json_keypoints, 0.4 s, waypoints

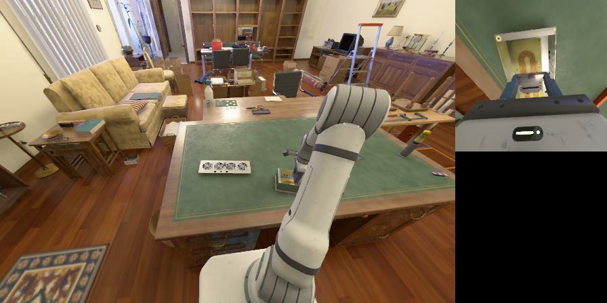R 472 -280 80, 0 0 -100, 94 -34 0, 52. Base. Camera 7 140 709, 74 -9 -66, -12 -99 0
{"arm": {"points": [471.8, -279.8, 199.8, 438.5, -267.9, 79.6, 506.1, -292.3, 80.0]}, "base": [0.0, 0.0, 0.000]}

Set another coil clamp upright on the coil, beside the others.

{"arm": {"points": [469.7, -279.8, 175.6, 441.1, -269.6, 55.4, 499.5, -290.5, 55.7]}}
